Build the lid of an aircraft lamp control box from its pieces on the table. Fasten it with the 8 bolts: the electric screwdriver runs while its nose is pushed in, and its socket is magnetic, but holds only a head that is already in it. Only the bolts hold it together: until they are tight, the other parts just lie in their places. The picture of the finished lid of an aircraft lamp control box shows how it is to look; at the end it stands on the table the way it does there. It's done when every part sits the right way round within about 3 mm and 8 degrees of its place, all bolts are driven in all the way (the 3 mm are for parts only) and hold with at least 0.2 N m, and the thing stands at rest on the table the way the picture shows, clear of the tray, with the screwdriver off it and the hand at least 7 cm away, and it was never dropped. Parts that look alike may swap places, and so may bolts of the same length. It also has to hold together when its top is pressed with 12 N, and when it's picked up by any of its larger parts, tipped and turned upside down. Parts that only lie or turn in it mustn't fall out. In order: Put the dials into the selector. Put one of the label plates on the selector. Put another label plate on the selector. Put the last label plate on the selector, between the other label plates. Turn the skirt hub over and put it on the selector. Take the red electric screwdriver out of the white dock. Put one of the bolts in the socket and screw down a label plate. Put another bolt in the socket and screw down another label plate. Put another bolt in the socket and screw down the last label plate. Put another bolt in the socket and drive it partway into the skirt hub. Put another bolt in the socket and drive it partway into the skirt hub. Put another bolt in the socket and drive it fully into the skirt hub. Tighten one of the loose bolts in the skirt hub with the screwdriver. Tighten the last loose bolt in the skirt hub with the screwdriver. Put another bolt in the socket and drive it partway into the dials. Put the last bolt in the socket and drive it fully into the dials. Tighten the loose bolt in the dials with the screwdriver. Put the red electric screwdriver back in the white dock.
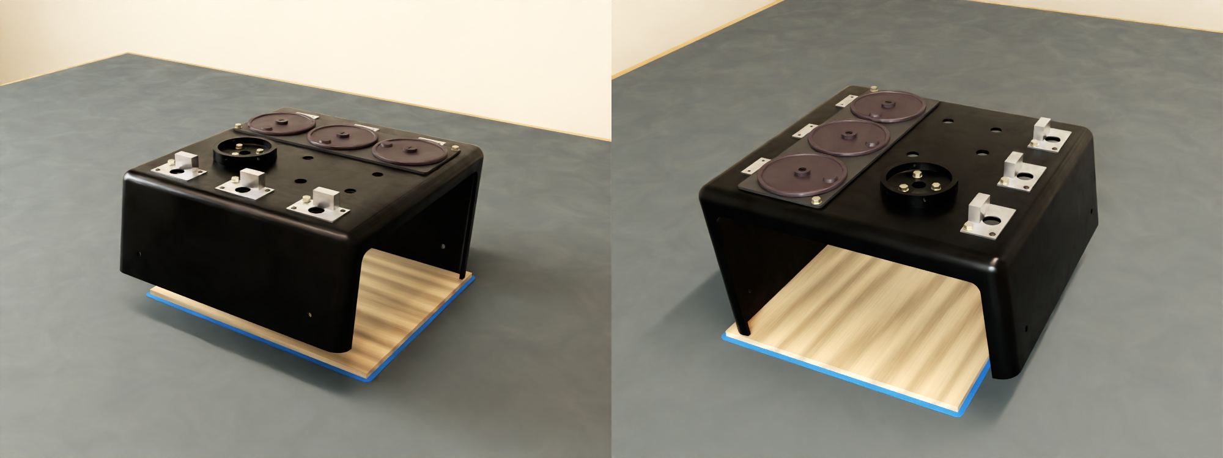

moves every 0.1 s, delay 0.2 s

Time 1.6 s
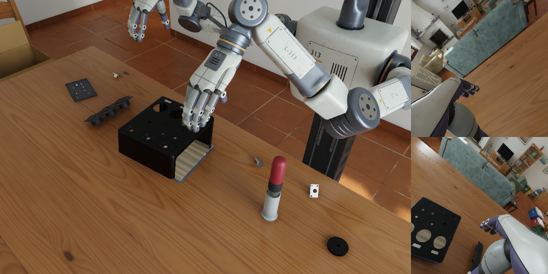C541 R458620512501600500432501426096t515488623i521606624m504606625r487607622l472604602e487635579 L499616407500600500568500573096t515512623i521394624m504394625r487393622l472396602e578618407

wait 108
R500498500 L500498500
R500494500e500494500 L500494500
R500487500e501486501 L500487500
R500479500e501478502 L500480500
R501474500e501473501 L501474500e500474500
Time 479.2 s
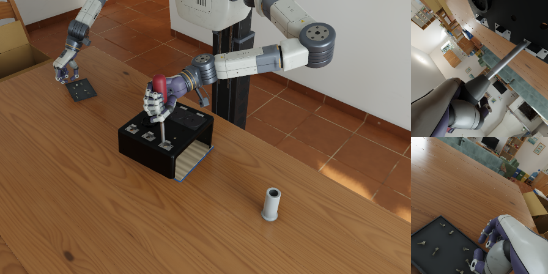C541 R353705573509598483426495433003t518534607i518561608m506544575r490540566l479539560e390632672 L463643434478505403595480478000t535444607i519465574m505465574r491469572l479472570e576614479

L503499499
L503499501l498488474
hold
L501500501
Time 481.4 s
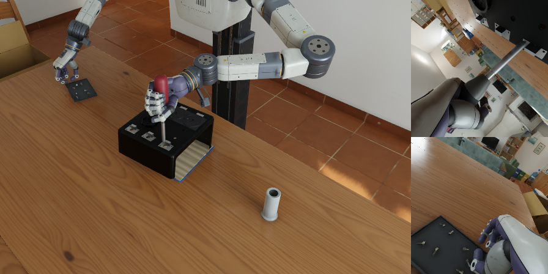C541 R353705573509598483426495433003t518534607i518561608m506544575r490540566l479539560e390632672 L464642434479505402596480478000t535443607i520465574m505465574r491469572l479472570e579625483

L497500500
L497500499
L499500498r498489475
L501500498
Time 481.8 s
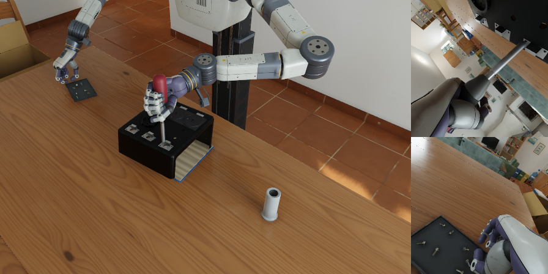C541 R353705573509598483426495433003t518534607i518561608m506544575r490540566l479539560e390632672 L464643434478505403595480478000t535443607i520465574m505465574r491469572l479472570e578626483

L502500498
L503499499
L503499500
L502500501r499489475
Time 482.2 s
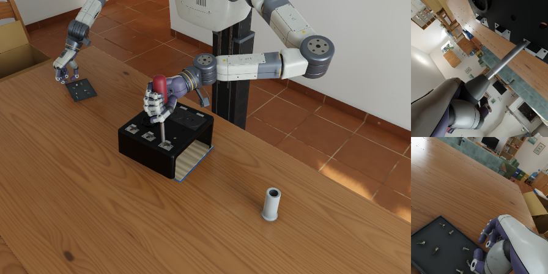C541 R353705573509598483426495433003t518534607i518561608m506544575r490540566l479539560e390632672 L464643434478506403595480477000t535443607i520465574m505465574r491469572l479472570e578625483

L501500502l499488474
L500500503
L498500502
L497500502
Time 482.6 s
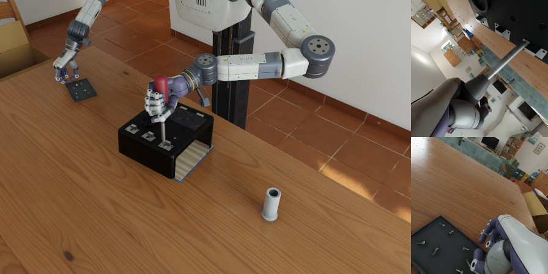C541 R353705573509598483426495433003t518534607i518561608m506544575r490540566l479539560e390632672 L464643434478505402596481478000t535443607i520465574m505465574r491469572l479472570e579625483

L497501501t500487493
L498500500
L499500499
L500500498i500493478
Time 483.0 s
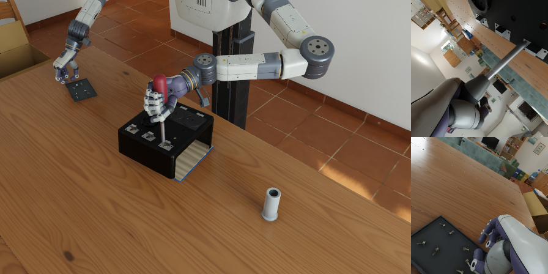C541 R353705573509598483426495433003t518534607i518561608m506544575r490540566l479539560e390632672 L464643434478505403595480478000t535443607i520465574m505465574r491469572l479472570e578626483

L501500499l498488474
L502500499
L502499500
L502499501
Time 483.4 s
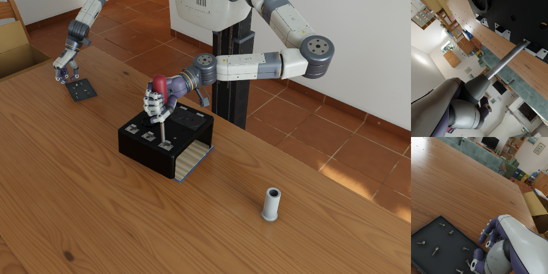C541 R353705573509598483426495433003t518534607i518561608m506544575r490540566l479539560e390632672 L464643434478506403595480477000t535444607i519465574m505465574r491469572l479472570e578625483

hold
L500500502
hold
L499500501i501493478
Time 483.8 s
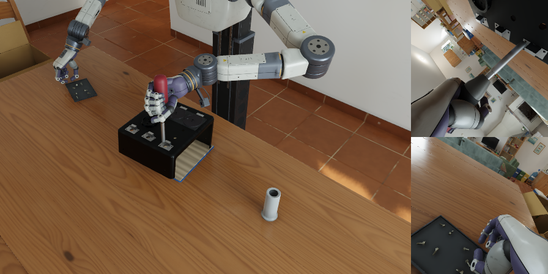C541 R353705573509598483426495433003t518534607i518561608m506544575r490540566l479539560e390632672 L464643434478505403596481478000t535443607i519465574m505465574r491469572l479472570e578625483

L498500501
L497500500t499486493r500489475l499488474
hold
Lt499486492
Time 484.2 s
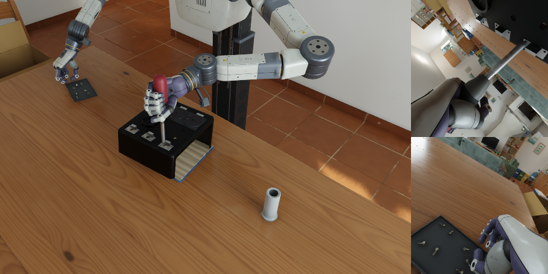C541 R353705573509598483426495433003t518534607i518561608m506544575r490540566l479539560e390632672 L464643434478505403595480478000t535444607i520465574m505465574r491469572l479472570e578626483

hold
Lr499489475
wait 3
Le498538516
hold
L502501500l498488474
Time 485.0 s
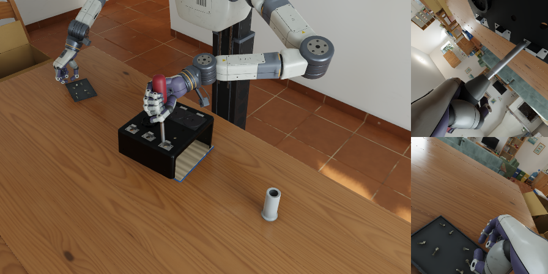C541 R353705573509598483426495433003t518534607i518561608m506544575r490540566l479539560e390632672 L463643434478505403595479477000t535443607i520465574m505465574r491469572l479472570e578625483

hold
hold
hold
hold
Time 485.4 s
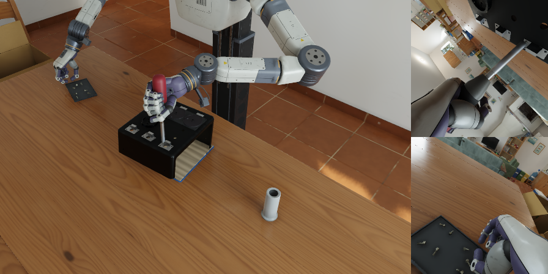C541 R353705573509598483426495433003t518534607i518561608m506544575r490540566l479539560e390632672 L463643434478505403595479477000t535443607i520465574m505465574r491469572l479472570e577635487

L500500500
hold
L500499499r498489475
L501499499
L501499499
L502499499
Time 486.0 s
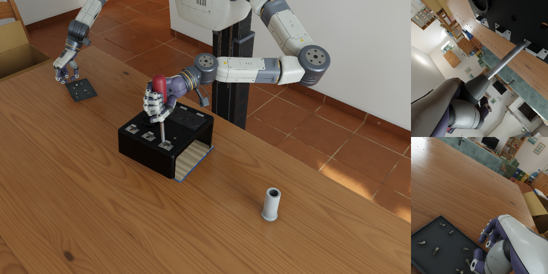C541 R353705573509598483426495433003t518534607i518561608m506544575r490540566l479539560e390632672 L463643434478505403595480477000t535443607i520465574m505465574r491469572l479472570e577635487

L502499500
L502499501r499489475
L501499502
L500500503
